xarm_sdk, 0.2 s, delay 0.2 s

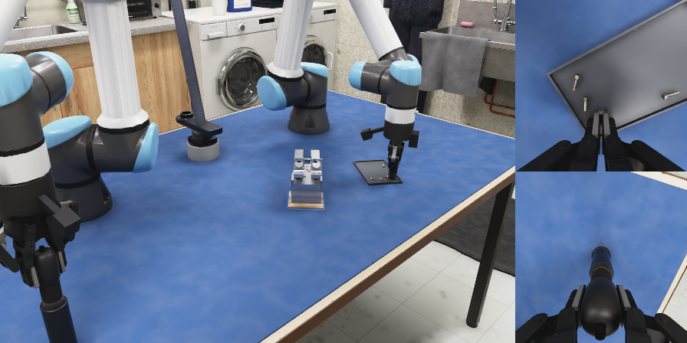R 500 -630 178, 0 0 -100, 26 -97 0, 35. L 500 282 28, 0 0 -100, -46 89 0, 2. Camera 1119 -760 592, -68 59 -44, 66 75 -1
right.set_servo_cartesian([499.5, -630.4, 177.7, 179.7, 0.0, 14.9])
right.set_gripper_position(349)
left.set_servo_cartesian([500.5, 282.4, 28.0, -179.9, 0.0, -152.5])
left.set_gripper_position(19)

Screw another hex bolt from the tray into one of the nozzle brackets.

right.set_servo_cartesian([499.6, -630.5, 185.7, 179.9, 0.0, 14.9])
right.set_gripper_position(0)
left.set_servo_cartesian([500.5, 282.4, 31.5, -180.0, -0.1, -152.4])
left.set_gripper_position(7)
